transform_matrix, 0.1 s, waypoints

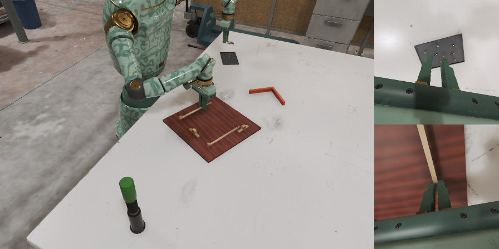R 518 -241 38, 0 0 -100, -90 43 0, 7. L 431 276 123, 0 -1 -100, 0 100 -1, 18. Base. Camera 868 -1129 792, -32 66 -68, 90 44 0
right matrix: -0.430 -0.903 -0.002 0.518 -0.903 0.430 -0.005 -0.241 0.005 0.000 -1.000 0.038; gripper: 0.007
left matrix: -1.000 0.002 0.004 0.431 0.002 1.000 -0.009 0.276 -0.004 -0.009 -1.000 0.123; gripper: 0.018
base: 0.000 0.000 0.000

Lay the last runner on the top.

right matrix: -0.438 -0.899 -0.002 0.518 -0.899 0.438 -0.004 -0.241 0.005 0.000 -1.000 0.026; gripper: 0.000
left matrix: -1.000 0.008 0.003 0.430 0.008 1.000 -0.007 0.276 -0.003 -0.007 -1.000 0.123
